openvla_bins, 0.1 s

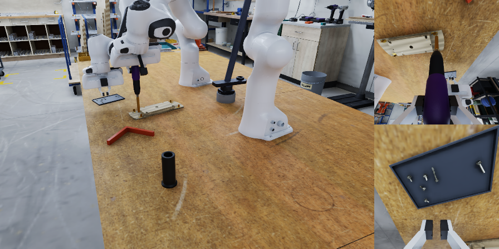R -420 -161 1373, 7 94 33, 92 -19 34, 11. L -217 -230 1121, -20 63 75, -89 20 -41, 34. Camera 509, 0 -90 -44

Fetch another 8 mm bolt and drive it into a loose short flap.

124 130 129 133 110 124 34 128 128 128 128 128 128 0
